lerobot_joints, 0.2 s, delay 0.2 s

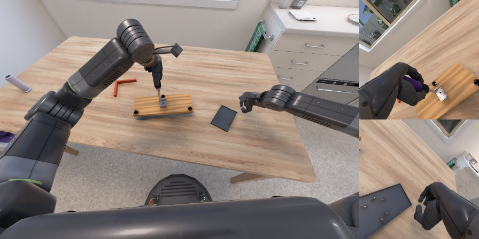R joints 76 75 -90 116 44 -55 63, 471 -353 57, 0 1 -100, 99 -12 0, 1, tips 17 36 106, 18 59 108, 7 44 74, -10 40 66, -21 39 60. L joints 76 23 -58 102 44 -99 54, 540 61 207, -1 2 -100, -100 9 1, 21, tips 15 -26 124, 23 -59 124, 6 -64 124, -11 -43 56, -22 -42 51. Torso joints 243. Base. Head -3 53. Camera 107 -6 557, 53 -3 -85, -6 -100 0
{"right_j1.pos": 76.4, "right_j2.pos": 75.1, "right_j3.pos": -89.6, "right_j4.pos": 115.6, "right_j5.pos": 44.2, "right_j6.pos": -55.1, "right_j7.pos": 63.5, "right_grip.pos": 1, "right_thumb_x.pos": 17.1, "right_thumb_y.pos": 35.6, "right_thumb_z.pos": 106.0, "right_index_x.pos": 18.2, "right_index_y.pos": 58.7, "right_index_z.pos": 107.8, "right_middle_x.pos": 6.5, "right_middle_y.pos": 43.7, "right_middle_z.pos": 74.3, "right_ring_x.pos": -9.9, "right_ring_y.pos": 40.2, "right_ring_z.pos": 66.1, "right_little_x.pos": -21.1, "right_little_y.pos": 38.7, "right_little_z.pos": 59.6, "left_j1.pos": 76.3, "left_j2.pos": 22.9, "left_j3.pos": -57.7, "left_j4.pos": 101.7, "left_j5.pos": 43.6, "left_j6.pos": -98.5, "left_j7.pos": 54.5, "left_grip.pos": 22, "left_thumb_x.pos": 14.7, "left_thumb_y.pos": -25.9, "left_thumb_z.pos": 123.7, "left_index_x.pos": 22.9, "left_index_y.pos": -59.5, "left_index_z.pos": 124.3, "left_middle_x.pos": 6.2, "left_middle_y.pos": -64.4, "left_middle_z.pos": 124.2, "left_ring_x.pos": -10.8, "left_ring_y.pos": -43.5, "left_ring_z.pos": 56.4, "left_little_x.pos": -21.7, "left_little_y.pos": -41.5, "left_little_z.pos": 50.9, "t1.pos": 243.5, "forward.pos": 0.0, "left.pos": 0.0, "turn_left.pos": 0.0, "pan.pos": -3.4, "tilt.pos": 52.8}

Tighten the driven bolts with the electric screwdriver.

{"right_j1.pos": 76.5, "right_j2.pos": 74.9, "right_j3.pos": -89.5, "right_j4.pos": 115.5, "right_j5.pos": 44.4, "right_j6.pos": -55.2, "right_j7.pos": 63.4, "right_grip.pos": 1, "right_thumb_x.pos": 17.2, "right_thumb_y.pos": 35.4, "right_thumb_z.pos": 106.1, "right_index_x.pos": 18.2, "right_index_y.pos": 58.6, "right_index_z.pos": 107.8, "right_middle_x.pos": 6.5, "right_middle_y.pos": 43.7, "right_middle_z.pos": 74.4, "right_ring_x.pos": -9.9, "right_ring_y.pos": 40.2, "right_ring_z.pos": 65.8, "right_little_x.pos": -21.0, "right_little_y.pos": 38.6, "right_little_z.pos": 59.6, "left_j1.pos": 74.7, "left_j2.pos": 23.2, "left_j3.pos": -58.4, "left_j4.pos": 101.8, "left_j5.pos": 42.4, "left_j6.pos": -97.2, "left_j7.pos": 54.6, "left_grip.pos": 7, "left_thumb_x.pos": 15.7, "left_thumb_y.pos": -56.1, "left_thumb_z.pos": 112.3, "left_index_x.pos": 21.2, "left_index_y.pos": -50.1, "left_index_z.pos": 120.6, "left_middle_x.pos": 5.5, "left_middle_y.pos": -49.6, "left_middle_z.pos": 117.3, "left_ring_x.pos": -10.4, "left_ring_y.pos": -42.8, "left_ring_z.pos": 56.2, "left_little_x.pos": -21.1, "left_little_y.pos": -40.7, "left_little_z.pos": 51.4, "t1.pos": 243.2, "forward.pos": 0.0, "left.pos": 0.0, "turn_left.pos": 0.0, "pan.pos": -3.4, "tilt.pos": 52.9}
